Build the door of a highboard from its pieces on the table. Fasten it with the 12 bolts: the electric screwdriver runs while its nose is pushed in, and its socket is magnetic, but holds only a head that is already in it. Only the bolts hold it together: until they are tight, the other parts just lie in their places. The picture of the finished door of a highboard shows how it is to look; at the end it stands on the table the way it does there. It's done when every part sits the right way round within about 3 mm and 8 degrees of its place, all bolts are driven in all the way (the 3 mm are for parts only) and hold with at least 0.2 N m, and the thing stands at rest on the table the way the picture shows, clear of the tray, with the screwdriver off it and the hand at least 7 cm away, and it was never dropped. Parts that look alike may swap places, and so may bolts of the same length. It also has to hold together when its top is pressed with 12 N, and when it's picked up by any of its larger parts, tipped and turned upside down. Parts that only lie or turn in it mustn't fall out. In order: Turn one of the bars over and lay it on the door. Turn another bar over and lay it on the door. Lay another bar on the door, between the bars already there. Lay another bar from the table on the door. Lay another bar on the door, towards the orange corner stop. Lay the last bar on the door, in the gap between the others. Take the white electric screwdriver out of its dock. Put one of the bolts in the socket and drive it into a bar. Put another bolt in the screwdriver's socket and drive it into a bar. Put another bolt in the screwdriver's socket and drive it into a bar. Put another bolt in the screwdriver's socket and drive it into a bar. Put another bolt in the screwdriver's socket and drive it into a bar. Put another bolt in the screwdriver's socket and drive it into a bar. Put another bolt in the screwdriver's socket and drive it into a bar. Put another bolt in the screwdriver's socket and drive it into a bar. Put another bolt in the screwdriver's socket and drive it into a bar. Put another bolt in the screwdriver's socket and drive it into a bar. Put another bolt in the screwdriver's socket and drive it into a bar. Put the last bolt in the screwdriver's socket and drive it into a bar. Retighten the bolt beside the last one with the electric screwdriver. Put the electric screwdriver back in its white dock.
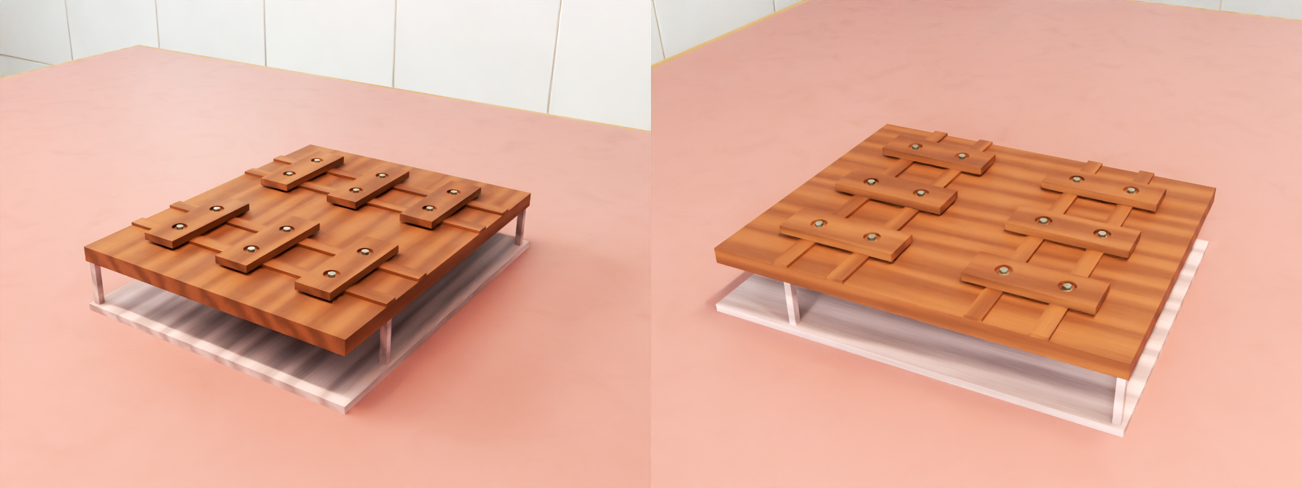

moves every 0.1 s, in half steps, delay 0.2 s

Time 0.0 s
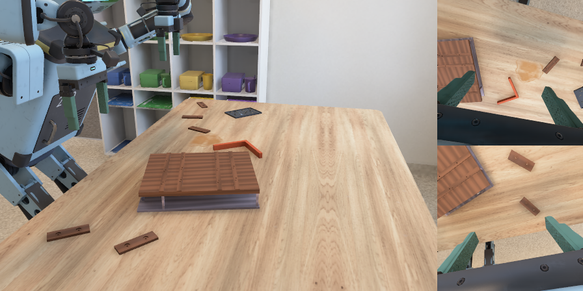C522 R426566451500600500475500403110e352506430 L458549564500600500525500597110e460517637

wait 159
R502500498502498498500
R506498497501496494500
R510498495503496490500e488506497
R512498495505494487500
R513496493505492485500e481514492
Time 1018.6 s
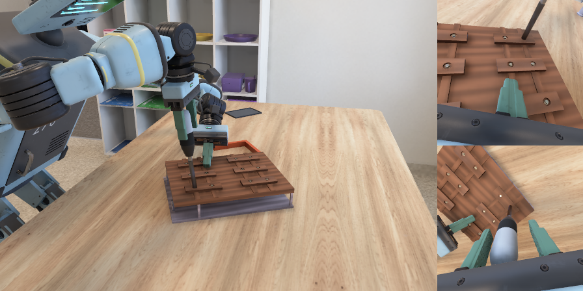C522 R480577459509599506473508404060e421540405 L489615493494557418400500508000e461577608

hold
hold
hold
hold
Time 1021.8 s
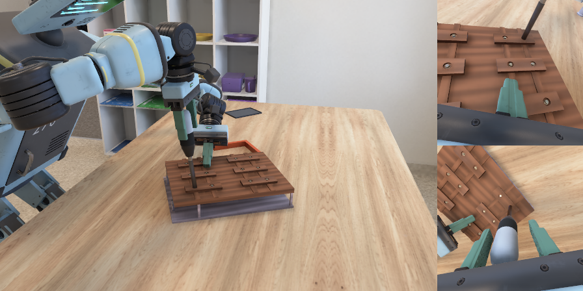C522 R480577459509599506473508404060e421540405 L489615493494557418400500508000e461577608

hold
hold
hold
hold
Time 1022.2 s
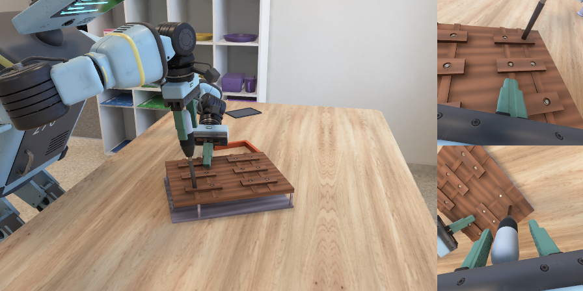C522 R480577459509599506473508404060e421540405 L489615493494557418400500508000e461577608

hold
hold
hold
hold
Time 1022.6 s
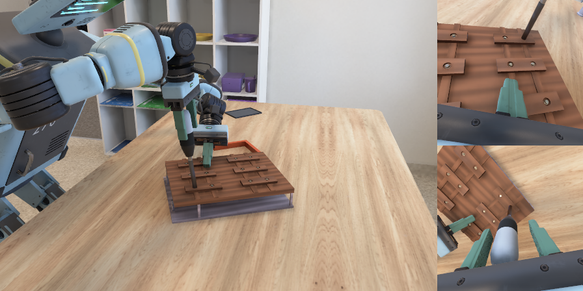C522 R480577459509599506473508404060e421540405 L489615493494557418400500508000e461577608

hold
hold
hold
hold
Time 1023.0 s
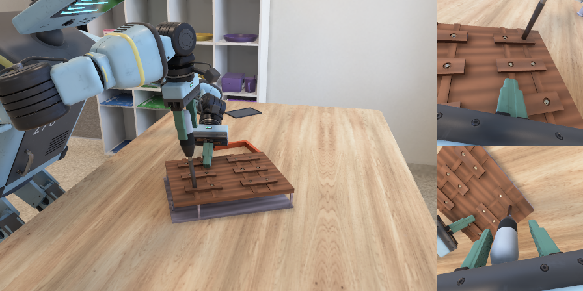C522 R480577459509599506473508404060e421540405 L489615493494557418400500508000e461577608

hold
hold
hold
hold
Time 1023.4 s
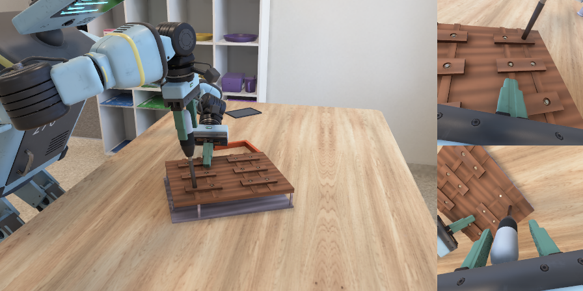C522 R480577459509599506473508404060e421540405 L489615493494557418400500508000e461577608

hold
hold
hold
hold
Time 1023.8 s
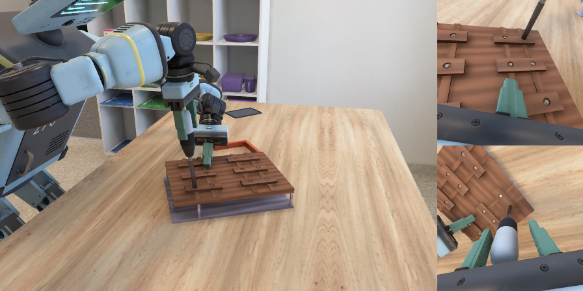C522 R480577459509599506473508404060e421540405 L489615493494557418400500508000e461577608

hold
hold
hold
hold
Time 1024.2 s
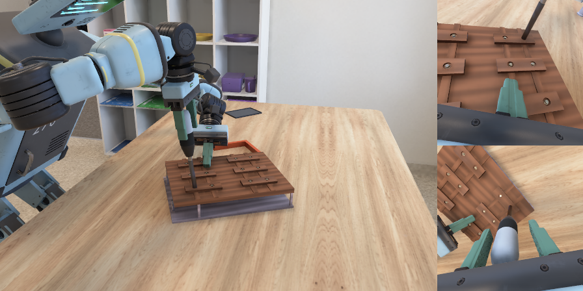C522 R480577459509599506473508404060e421540405 L489615493494557418400500508000e461577608

hold
hold
hold
hold
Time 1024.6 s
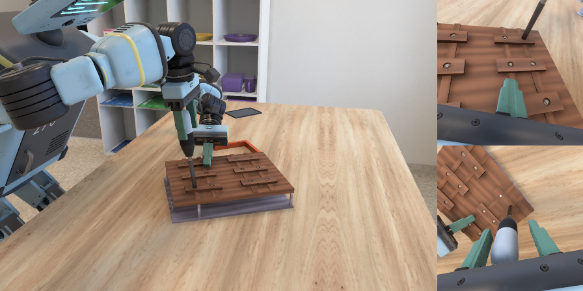C522 R480577459509599506473508404060e421540405 L489615493494557418400500508000e461577608

hold
hold
hold
hold
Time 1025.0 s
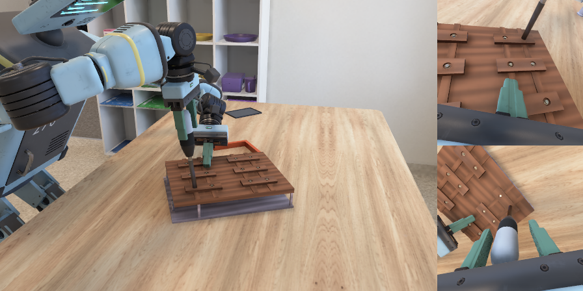C522 R480577459509599506473508404060e421540405 L489615493494557418400500508000e461577608

hold
hold
hold
hold
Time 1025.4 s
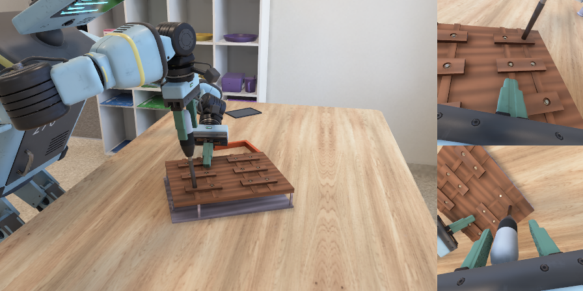C522 R480577459509599506473508404060e421540405 L489615493494557418400500508000e461577608

hold
hold
hold
hold
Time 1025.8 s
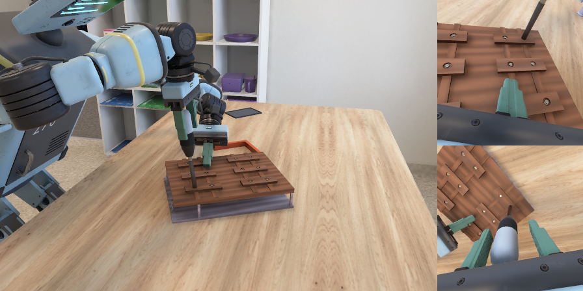C522 R480577459509599506473508404060e421540405 L489615493494557418400500508000e461577608

hold
hold
hold
hold
